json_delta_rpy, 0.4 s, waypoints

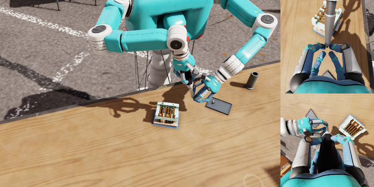R 496 -103 246, 1 34 -94, -63 -72 -27, 27, tips 0 -20 123, 21 0 123, 0 20 122, -19 0 122. L 498 -37 98, -1 -67 -74, -68 -54 50, 17, tips 0 16 123, 14 0 123, 0 -14 122, -15 0 122. Base. Camera 1136 -525 922, -65 22 -72, 31 95 1

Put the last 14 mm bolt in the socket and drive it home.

{"right": {"position": {"x": -0.2, "y": 0.4, "z": 0.8}, "rotation": {"roll": 0.0, "pitch": 0.0, "yaw": -0.1}, "grip": 0.10, "thumb": {"thumb_x": 1.0, "thumb_y": 22.0, "thumb_z": -13.0}, "index": {"index_x": -34.0, "index_y": 1.0, "index_z": -23.0}, "middle": {"middle_x": 5.0, "middle_y": -32.0, "middle_z": -22.0}, "ring": {"ring_x": 30.0, "ring_y": 1.0, "ring_z": -20.0}}, "left": {"position": {"x": 0.2, "y": 3.7, "z": 2.3}, "rotation": {"roll": 0.0, "pitch": -0.1, "yaw": 0.0}, "grip": 0.17, "thumb": {"thumb_x": 0.0, "thumb_y": 0.6, "thumb_z": 0.5}, "index": {"index_x": 2.3, "index_y": 0.0, "index_z": 0.5}, "middle": {"middle_x": 0.0, "middle_y": -2.8, "middle_z": 0.4}, "ring": {"ring_x": -2.3, "ring_y": 0.0, "ring_z": 0.5}}}
